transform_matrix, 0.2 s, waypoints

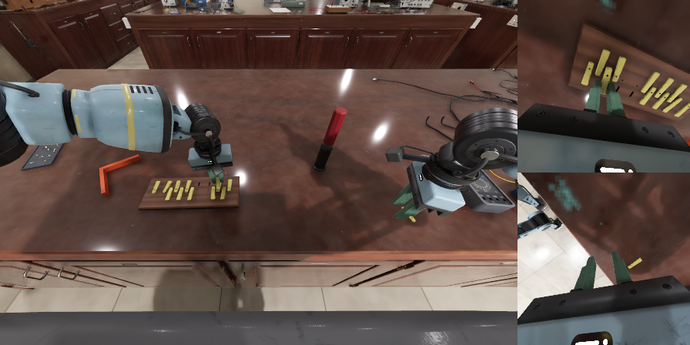R 411 -339 122, 0 0 -100, 94 -35 0, 30. L 556 131 51, 0 0 -100, -18 98 0, 12. Base. Head 0 50. Camera 207 0 498, 64 0 -77, 0 -100 0
right matrix: 0.346 0.938 -0.003 0.411 0.938 -0.346 0.003 -0.339 0.002 -0.004 -1.000 0.122; gripper: 0.030
left matrix: -0.983 -0.182 0.001 0.556 -0.182 0.983 0.001 0.131 -0.001 0.001 -1.000 0.051; gripper: 0.012
base: 0.000 0.000 0.000
head: -0.002 0.873

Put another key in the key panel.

right matrix: 0.346 0.938 -0.003 0.411 0.938 -0.346 0.003 -0.339 0.002 -0.003 -1.000 0.122
left matrix: -0.996 -0.092 0.001 0.564 -0.092 0.996 0.000 0.165 -0.001 0.000 -1.000 0.039; gripper: 0.009
head: -0.014 0.871
